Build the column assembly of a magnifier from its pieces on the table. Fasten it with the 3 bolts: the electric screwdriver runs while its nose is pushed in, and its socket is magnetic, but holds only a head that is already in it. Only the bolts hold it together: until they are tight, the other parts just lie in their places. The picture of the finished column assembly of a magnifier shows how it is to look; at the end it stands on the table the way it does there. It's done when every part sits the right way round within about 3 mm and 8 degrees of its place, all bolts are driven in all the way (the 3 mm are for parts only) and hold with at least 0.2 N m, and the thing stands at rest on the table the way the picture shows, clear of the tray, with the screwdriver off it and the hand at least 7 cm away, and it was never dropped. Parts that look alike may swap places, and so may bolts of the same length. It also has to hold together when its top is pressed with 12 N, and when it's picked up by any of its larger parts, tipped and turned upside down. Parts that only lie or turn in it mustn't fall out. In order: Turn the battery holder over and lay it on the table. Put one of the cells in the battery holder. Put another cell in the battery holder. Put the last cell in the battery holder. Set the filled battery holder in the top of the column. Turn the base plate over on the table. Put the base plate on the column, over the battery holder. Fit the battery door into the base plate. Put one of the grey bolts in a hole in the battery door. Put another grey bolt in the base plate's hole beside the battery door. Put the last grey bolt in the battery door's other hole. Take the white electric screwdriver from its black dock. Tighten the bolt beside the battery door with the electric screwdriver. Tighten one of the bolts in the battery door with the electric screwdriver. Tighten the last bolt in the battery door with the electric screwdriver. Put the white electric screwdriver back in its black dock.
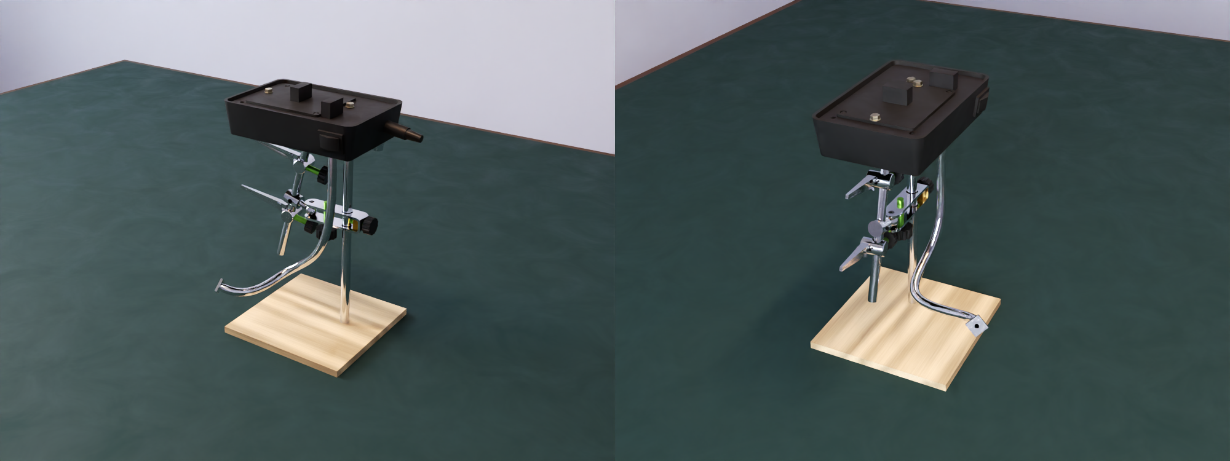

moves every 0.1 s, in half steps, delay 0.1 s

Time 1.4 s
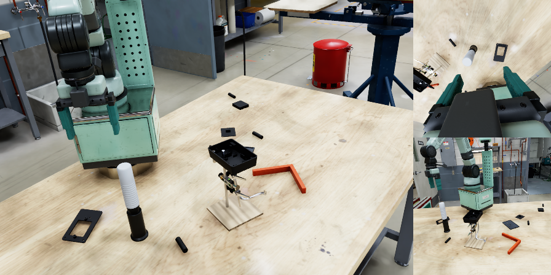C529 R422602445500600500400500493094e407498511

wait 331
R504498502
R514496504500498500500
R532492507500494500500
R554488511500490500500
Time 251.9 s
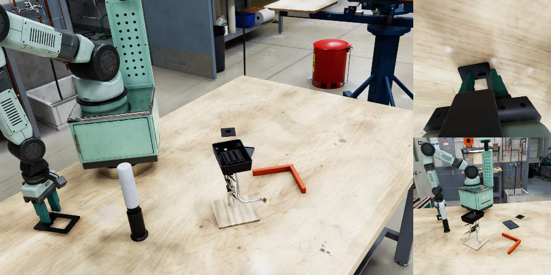C529 R367678466500600500526500596036e365537467

R500500500500500500492
R500500500500500500492
R500500500500500500492
R500500500500500500492
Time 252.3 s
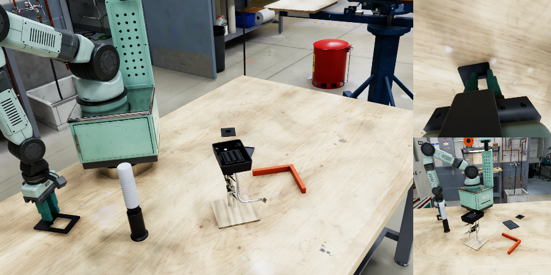C529 R367678466500600500526500596020e365537467

R500500500500500500492
hold
hold
R500500500500500500492
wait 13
R500498500
R500494500
R500488498
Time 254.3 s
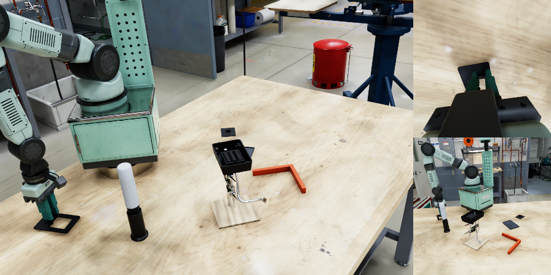C529 R367677466500600500526500596017e365537467

R500478498500498500500
R502466498500494500500
R508458494500486500500
R516454486500476500500
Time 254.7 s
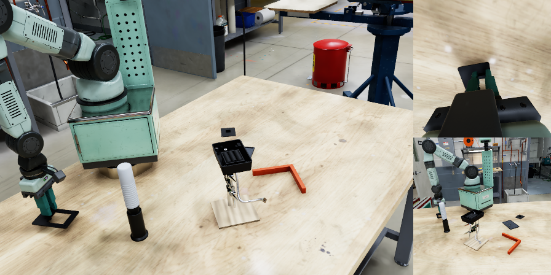C529 R368671466500600500521500598017e369530470

R524452478500464500500
R530452473500454500500
R533450471500448500500
R535452469500448500500
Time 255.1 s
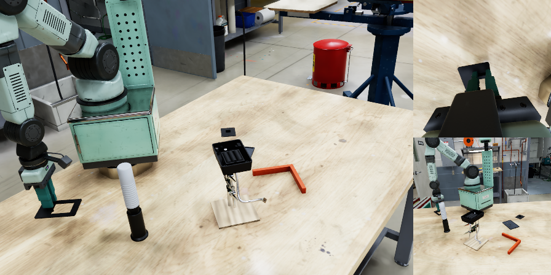C529 R374660460499600500489500599017e381521474

R537452469500448500500
R539450469500446498500
R538450473500448498500
R540452475500448500500e519472534
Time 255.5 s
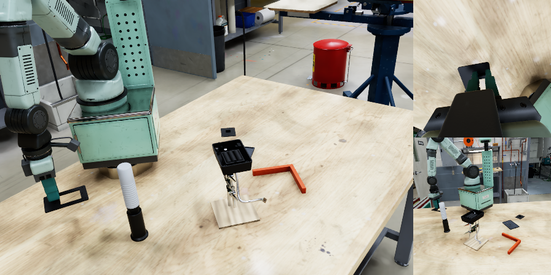C529 R382649454500600500451500587017e389514480

R542452475500446500500
R542450475500446500500
R542452477500448500500
R544454477500448500500
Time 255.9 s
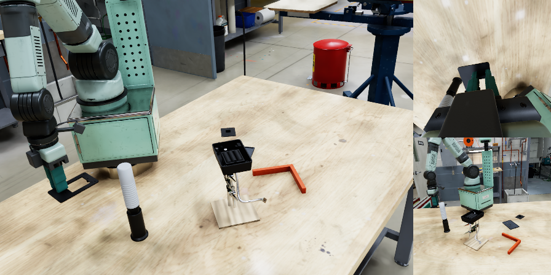C529 R391639449499600500421500561017e392508487

R546452479500446500500
R548452481500446500500
R548452483500448498500
R550450483500448498500
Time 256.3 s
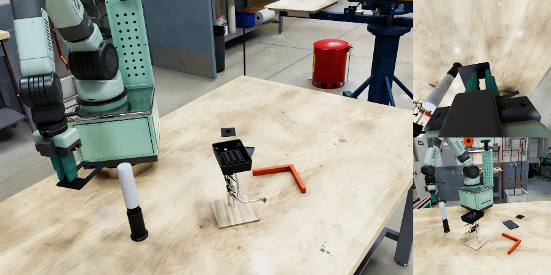C529 R402629444500600500403500524017e395505493

R550450483500448500500
R550452485500446500500
R550456489502448500500
R550462489500448500500
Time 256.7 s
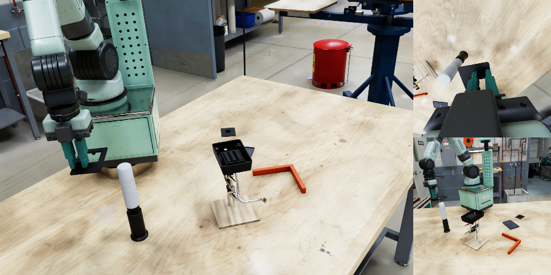C529 R412618441500600500401499485017e397503498

R552470491500446500500
R552482493500448500500
R554490493500446498500
R554498497500446498500
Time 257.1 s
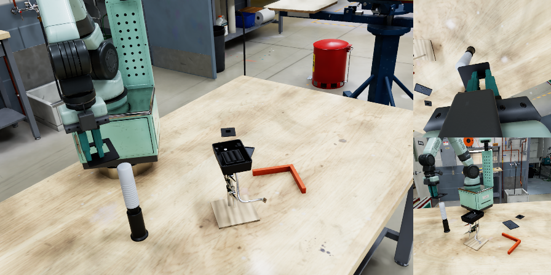C529 R424614440500600499415499447017e398503497

R554498497500446500500
R554498499500448500500
R554500501500448500500
R556498503500446500500
